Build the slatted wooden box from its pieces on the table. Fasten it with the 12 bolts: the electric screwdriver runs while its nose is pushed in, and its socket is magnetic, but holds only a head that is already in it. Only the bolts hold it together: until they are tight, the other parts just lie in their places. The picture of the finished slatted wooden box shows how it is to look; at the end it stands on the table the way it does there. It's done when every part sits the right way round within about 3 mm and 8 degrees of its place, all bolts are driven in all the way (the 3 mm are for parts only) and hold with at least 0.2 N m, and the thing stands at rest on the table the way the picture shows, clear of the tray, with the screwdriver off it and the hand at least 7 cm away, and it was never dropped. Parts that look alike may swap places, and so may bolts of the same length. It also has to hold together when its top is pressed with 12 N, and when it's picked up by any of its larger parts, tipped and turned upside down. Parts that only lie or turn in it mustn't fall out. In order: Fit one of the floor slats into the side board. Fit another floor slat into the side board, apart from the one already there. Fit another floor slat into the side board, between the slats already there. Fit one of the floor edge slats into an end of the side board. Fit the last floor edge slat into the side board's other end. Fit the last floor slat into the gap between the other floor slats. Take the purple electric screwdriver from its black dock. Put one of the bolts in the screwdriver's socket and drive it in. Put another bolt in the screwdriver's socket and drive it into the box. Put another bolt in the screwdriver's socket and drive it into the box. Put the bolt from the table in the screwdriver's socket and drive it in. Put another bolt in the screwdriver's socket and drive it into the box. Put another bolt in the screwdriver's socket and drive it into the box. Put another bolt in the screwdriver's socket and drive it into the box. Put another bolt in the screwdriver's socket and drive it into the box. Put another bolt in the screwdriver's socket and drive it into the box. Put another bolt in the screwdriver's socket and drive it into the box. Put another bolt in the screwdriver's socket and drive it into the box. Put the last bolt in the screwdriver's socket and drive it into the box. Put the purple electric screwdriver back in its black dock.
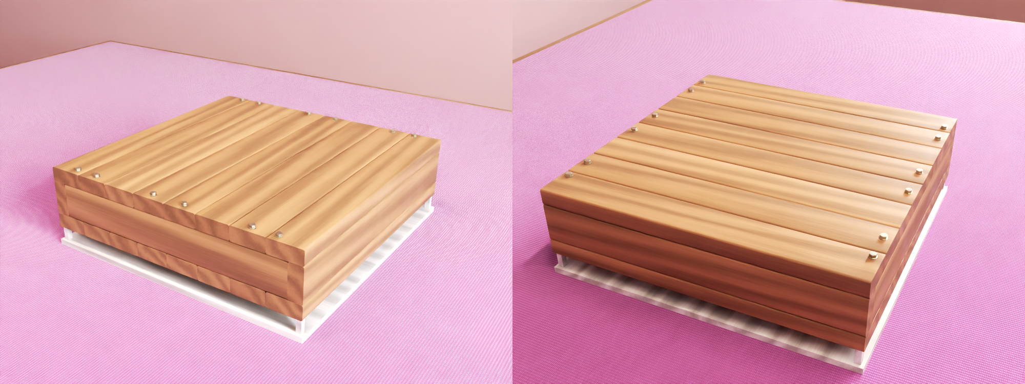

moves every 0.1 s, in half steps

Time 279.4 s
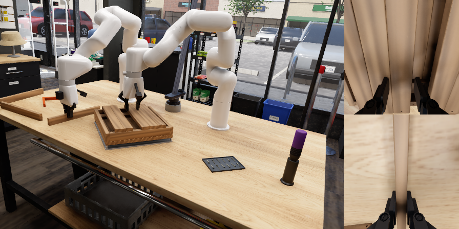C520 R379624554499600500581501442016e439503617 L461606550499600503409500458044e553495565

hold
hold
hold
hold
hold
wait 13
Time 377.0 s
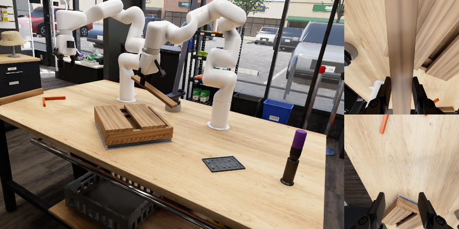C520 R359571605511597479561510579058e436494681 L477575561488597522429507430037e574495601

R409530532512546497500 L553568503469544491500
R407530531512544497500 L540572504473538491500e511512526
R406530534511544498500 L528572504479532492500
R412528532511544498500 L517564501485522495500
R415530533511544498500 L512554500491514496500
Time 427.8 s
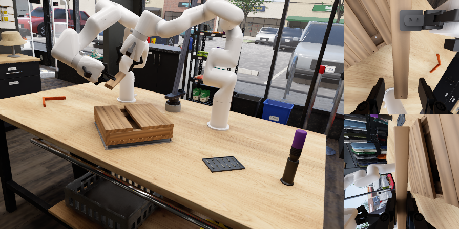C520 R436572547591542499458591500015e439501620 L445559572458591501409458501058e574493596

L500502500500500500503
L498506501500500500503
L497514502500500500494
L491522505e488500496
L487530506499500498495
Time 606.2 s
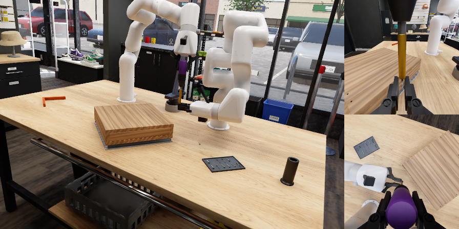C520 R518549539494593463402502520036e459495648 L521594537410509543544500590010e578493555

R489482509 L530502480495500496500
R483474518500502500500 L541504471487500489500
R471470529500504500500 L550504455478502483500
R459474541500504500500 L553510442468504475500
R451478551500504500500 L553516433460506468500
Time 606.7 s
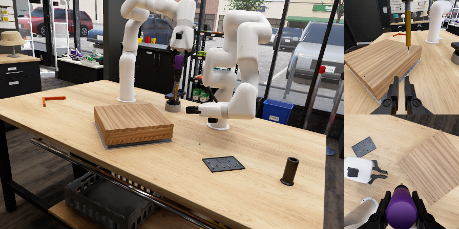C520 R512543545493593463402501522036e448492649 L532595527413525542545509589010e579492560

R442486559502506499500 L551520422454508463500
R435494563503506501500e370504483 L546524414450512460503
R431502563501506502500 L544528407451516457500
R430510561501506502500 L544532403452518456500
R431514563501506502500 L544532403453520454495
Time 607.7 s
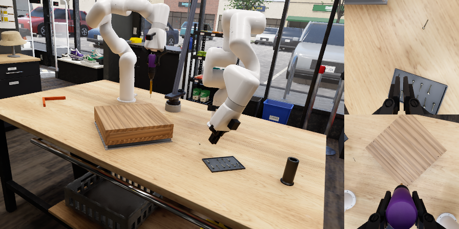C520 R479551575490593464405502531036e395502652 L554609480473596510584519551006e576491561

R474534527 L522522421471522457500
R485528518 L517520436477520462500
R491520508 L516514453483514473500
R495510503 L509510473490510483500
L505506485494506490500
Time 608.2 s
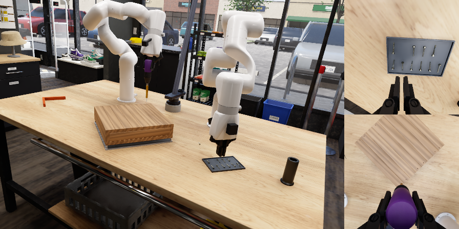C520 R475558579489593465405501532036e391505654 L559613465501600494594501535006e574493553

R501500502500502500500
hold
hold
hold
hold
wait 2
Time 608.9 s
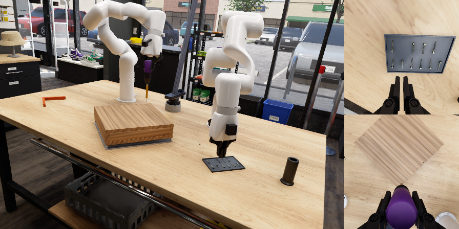C520 R475558579489593465406501533036e391504654 L559614464503600493594500534006e574493553

hold
hold
hold
hold
hold
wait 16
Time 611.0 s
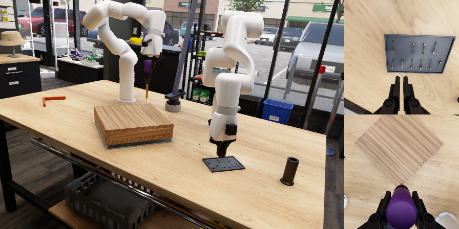C520 R475558579489593465406501533036e391504654 L559614464503600493594500534006e574493553

hold
hold
hold
hold
hold
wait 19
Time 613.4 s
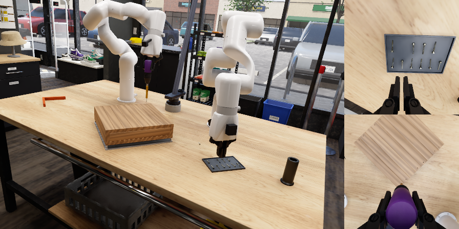C520 R475558579489593465406501533036e391504654 L559614464503600493594500534006e574493553

hold
hold
hold
hold
hold
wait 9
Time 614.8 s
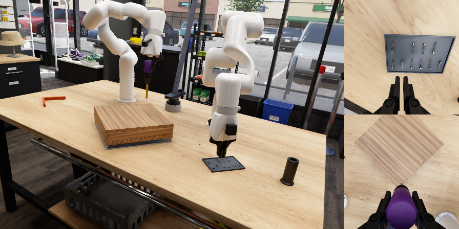C520 R475558579489593465406501533036e391504654 L559614464503600493594500534006e574493553

hold
hold
hold
hold
hold
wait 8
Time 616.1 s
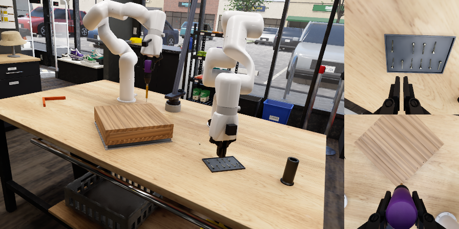C520 R475558579489593465406501533036e391504654 L559614464503600493594500534006e574493553

hold
hold
hold
hold
hold
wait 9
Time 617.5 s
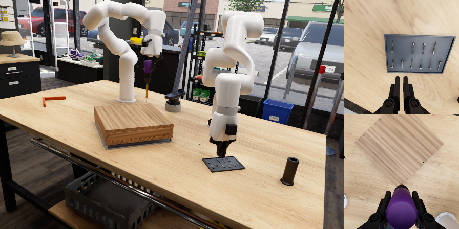C520 R475558579489593465406501533036e391504654 L559614464503600493594500534006e574493553

hold
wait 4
R500500500 L502506499
R500502500 L502514499
R500506500e496504493 L503530501
R500508500 L503544501
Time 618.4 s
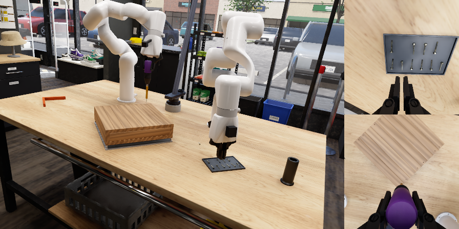C520 R475559579489593465406501533036e391505654 L559616464503600493594500534006e573494551

R498508501 L503550501
R499504503 L501538497
R501504502 L499526498
R500504500 L498518501
R499502498 L498510501
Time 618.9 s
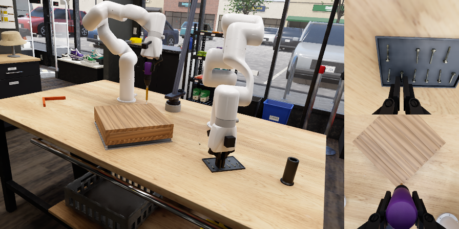C520 R475561579489593465406501533036e390505654 L559625464503600493594500534006e572497544

R498500497 L499504503
L500502504
R498500497 L500502504
L499502505e509500499
R498502501 L498502504503500501500
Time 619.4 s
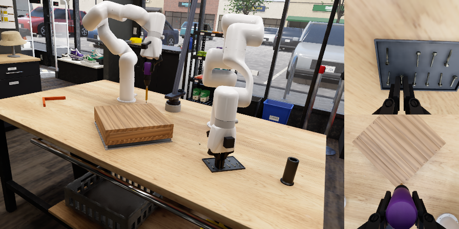C520 R475561579489593466406501533036e390505654 L559627465503600493594500534006e573497544

L498504501505500501500
R500504504 L499504498507502503500
L502504499507500503500
R502506503
L500502500
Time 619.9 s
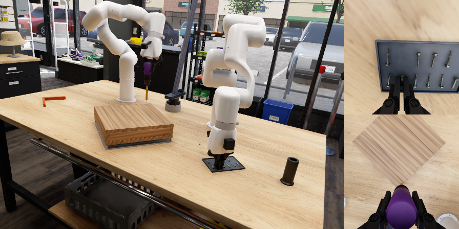C520 R475561579489593465406501533036e390505654 L559627465501600498594500533006e574498542

hold
R498504501
hold
hold
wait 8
R500502500 L500500500500500500495
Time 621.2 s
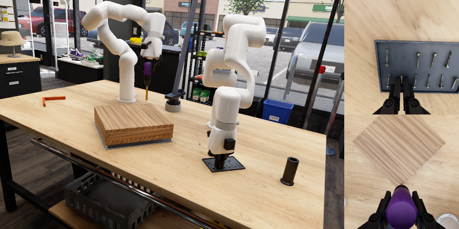C520 R475561579489593465406501533036e390505654 L559627465501600498594500534005e574498542

R500500500
R500496500
R500494500
R502494499
hold
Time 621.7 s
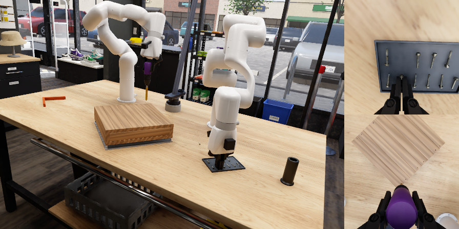C520 R475561579488593465406501533036e390505654 L559627465501600498594500534002e574498542

R503500501
R501502502
R499502503
R498500504
hold
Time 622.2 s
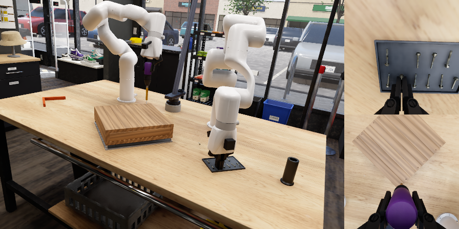C520 R475561580489593465406501533036e390505654 L559627465501600498594500534002e574498542

R498500504
R498502504
R498502501
R500504500
R501504497
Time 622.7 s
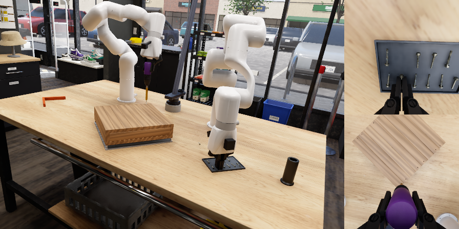C520 R475561580489593465406501533036e390505655 L559627465501600498594500534002e574498542

R502506499
R502506499
hold
hold
hold
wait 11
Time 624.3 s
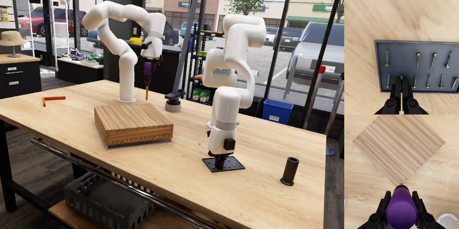C520 R475561580489593465406501533036e390505654 L559627465501600498594500534002e574498542

R500502500 L501496502
R500498500 L501490502
R500492500 L499478503502498503500
R499486498 L497466507504496507500
R501480497 L494454513506494510500
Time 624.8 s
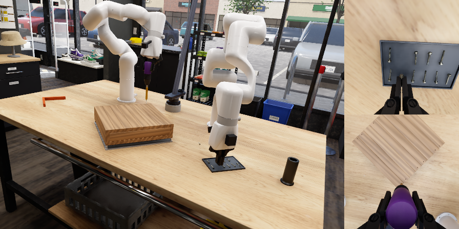C520 R475560580488593465406501533036e391505654 L559622466498600499593502535002e575496546

R501482497 L487450524510492517500
L478448537515486524500
R500494500 L474448549520482530500
L467454562524480535500
L463458570526478538500
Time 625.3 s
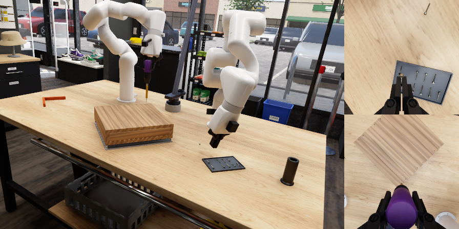C520 R475558580489593465406501533036e391505654 L552609478473596512585518550002e576492558

L460466576528478539500
L458472582531480540500
L456478581533480539500
L455480579535480538500
L455482579537482538500
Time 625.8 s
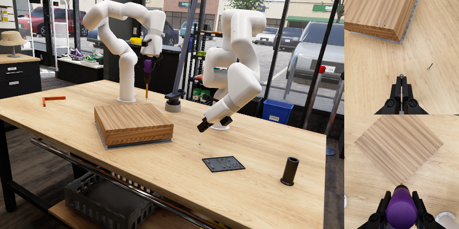C520 R475558580489593465406501533036e391505654 L541602498441576528566526570002e576491566

L456484581536484536500
L455484584541486536500
L457482583540486534500
L458482584541488533500
L458484584541490533500
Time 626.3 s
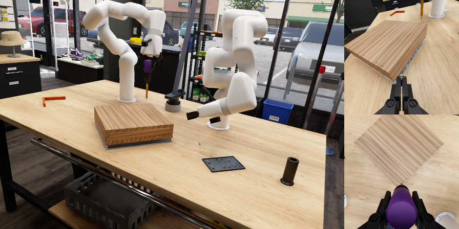C520 R475558580489593465406501533036e391505654 L530598519419543539550516585002e577491565

L460488576539492533500
L460490573538492531500
L468490559532494525500
L477490547526498519500
L485492530517498513500
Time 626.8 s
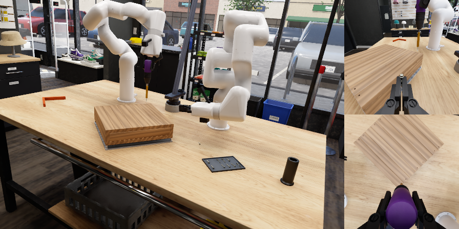C520 R475558580489593465406501533036e391505654 L521595535411512543544502590002e578492556

L490494522512500509500
L495496510
L498498504
hold
hold
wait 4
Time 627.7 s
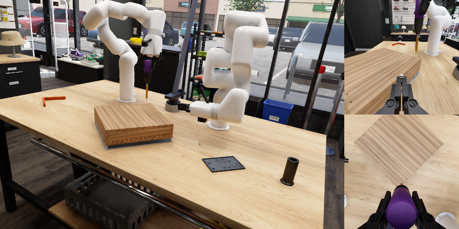C520 R475558580489593465406501533036e391505654 L520594537410508543544500590002e578493554

hold
hold
hold
hold
hold
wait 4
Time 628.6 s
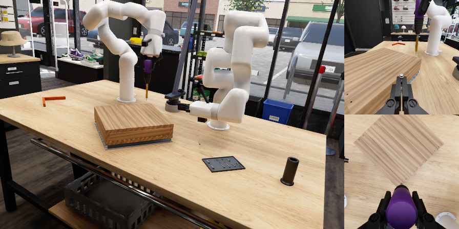C520 R475558580489593465406501533036e391505654 L520594537410508543544500590002e578493554

hold
hold
hold
hold
hold
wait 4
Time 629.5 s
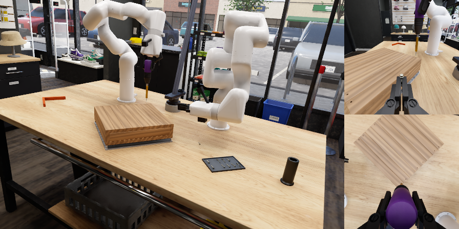C520 R475558580489593465406501533036e391505654 L520594537410508543544500590002e578493554

hold
hold
hold
hold
hold
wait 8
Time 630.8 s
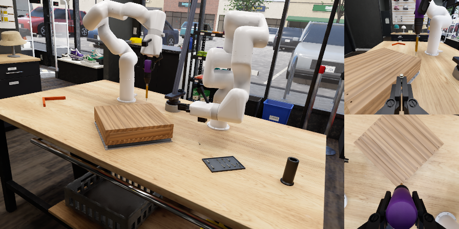C520 R475558580489593465406501533036e391505654 L520594537410508543544500590002e578493554

hold
hold
hold
hold
hold
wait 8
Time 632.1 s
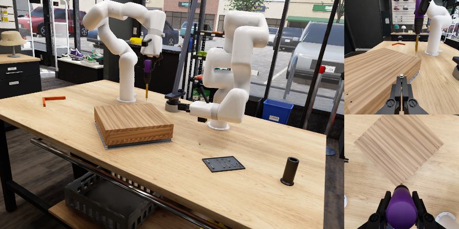C520 R475558580489593465406501533036e391505654 L520594537410508543544500590002e578493554

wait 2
R500500500
R500504500
R500510500e497504495
R501510502
R501508502
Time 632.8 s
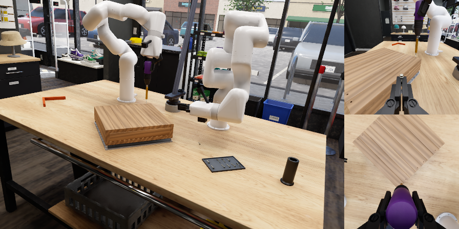C520 R475560580488593465406501533036e390505654 L520594537410508543544500590002e578493554

R501506502
R498506501
R499504498
hold
R498502497
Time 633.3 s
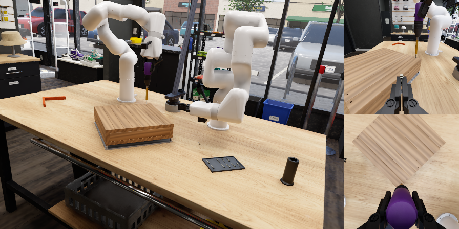C520 R475561579489593466406501533036e390505654 L520594537410508543544500590002e578493554

hold
R496502498
R497504499
hold
R501504502
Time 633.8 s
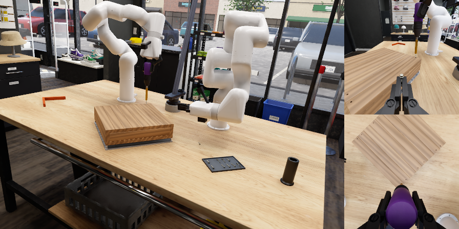C520 R475561579489593466406501533036e390505654 L520594537410508543544500590002e578493554

R502506503
hold
hold
R499504503
hold
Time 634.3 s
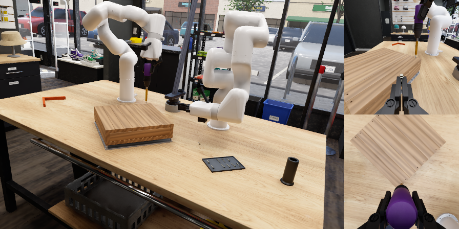C520 R475563580488593466406501533036e390505654 L520594537410508543544500590002e578493554

R502494499
hold
hold
hold
hold
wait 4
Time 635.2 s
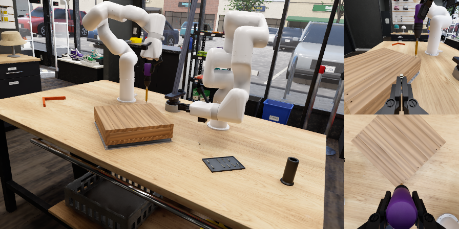C520 R475562580489593465406501533036e390505654 L520594537410508543544500590002e578493554

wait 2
R500502500
R500506500
R500512500
R501514502
R501514502
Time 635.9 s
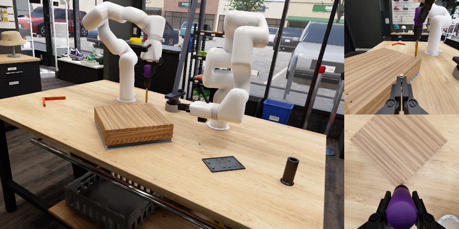C520 R475565580488593465406501533036e390505654 L520594537410508543544500590002e578493554

R500512500
R498512501
R498516501
hold
R498512501
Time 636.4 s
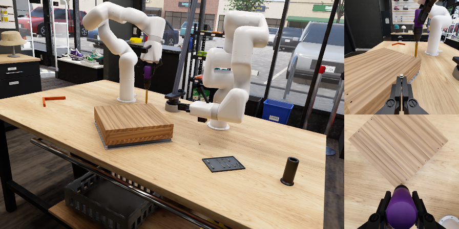C520 R475566580488593465406501533036e391505654 L520594537410508543544500590002e578493554

hold
hold
hold
hold
hold
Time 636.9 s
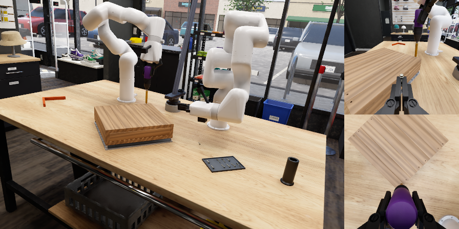C520 R475566580488593465406501533036e391505654 L520594537410508543544500590002e578493554

hold
hold
R500512500
hold
R500512500
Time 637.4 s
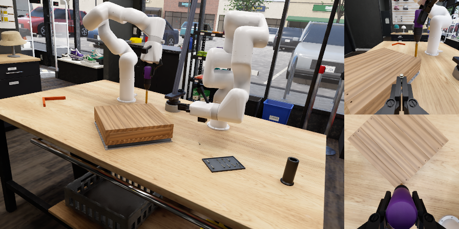C520 R475566580488593465406500533036e391504654 L520594537410508543544500590002e578493554

R498512501
hold
hold
hold
R499510503
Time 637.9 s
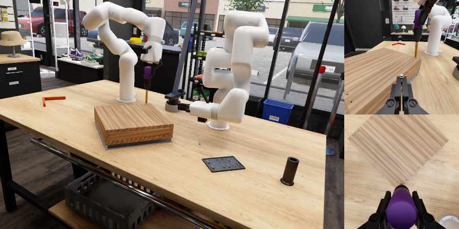C520 R475567580488593465406500533036e391504654 L520594537410508543544500590002e578493554

hold
hold
hold
R498510501
hold
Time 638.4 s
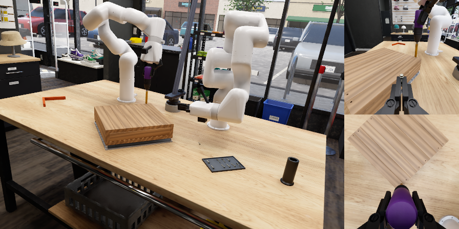C520 R475567580488593465406500533036e391504654 L520594537410508543544500590002e578493554

R498512501
R497512499
hold
hold
R498512501
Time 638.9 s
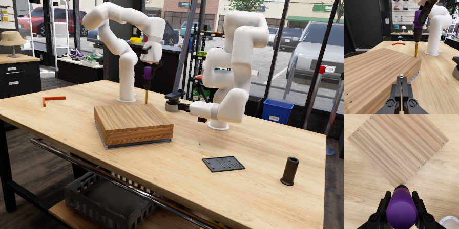C520 R475567579488593466406500533036e391504654 L520594537410508543544500590002e578493554

R499512503
hold
hold
hold
R497512499e492506495
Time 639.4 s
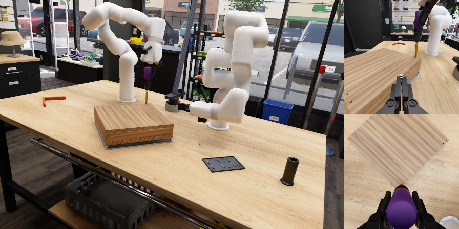C520 R475567580488593465406500533036e391504654 L520594537410508543544500590002e578493554

hold
hold
hold
hold
hold
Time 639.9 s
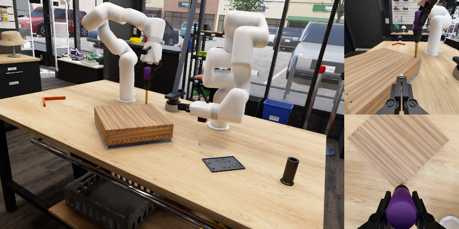C520 R475568579488593466406500533036e390505654 L520594537410508543544500590002e578493554

hold
hold
hold
hold
hold
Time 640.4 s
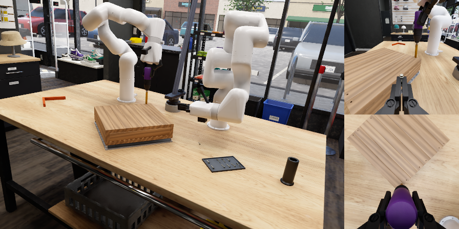C520 R475568579488593465406501533036e390505654 L520594537410508543544500590002e578493554

R498510501
hold
hold
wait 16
R498506501
R499502503
